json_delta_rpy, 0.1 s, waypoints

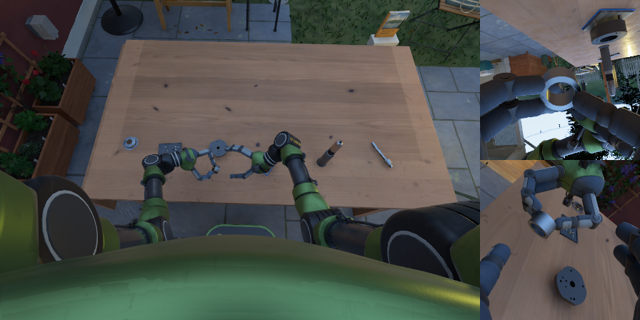R 410 45 178, 6 95 -30, 74 16 65, 103, tips 0 -59 148, 12 61 149, -12 61 149. L 396 117 144, -15 -87 -47, 92 -29 24, 23, tips 0 19 128, 12 -21 130, -12 -20 131. Base. Camera 89 2 1045, 36 1 -93, 3 -100 0

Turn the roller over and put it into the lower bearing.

{"right": {"position": {"x": -12.2, "y": 31.3, "z": 22.6}, "rotation": {"roll": 13.3, "pitch": -1.0, "yaw": -0.2}, "grip": 0.76, "thumb": {"thumb_x": 0.0, "thumb_y": 3.8, "thumb_z": 0.0}, "index": {"index_x": 0.0, "index_y": -3.9, "index_z": 0.0}, "middle": {"middle_x": 0.0, "middle_y": -3.9, "middle_z": 0.0}}, "left": {"position": {"x": 2.8, "y": 10.6, "z": 40.2}, "rotation": {"roll": -17.3, "pitch": 4.2, "yaw": 3.1}, "grip": 0.06, "thumb": {"thumb_x": 0.0, "thumb_y": -9.1, "thumb_z": -4.8}, "index": {"index_x": 0.0, "index_y": 7.2, "index_z": -3.0}, "middle": {"middle_x": 0.0, "middle_y": 7.0, "middle_z": -3.0}}, "base": {"forward": -0.2, "left": 0.7, "turn_left": 0.0}}
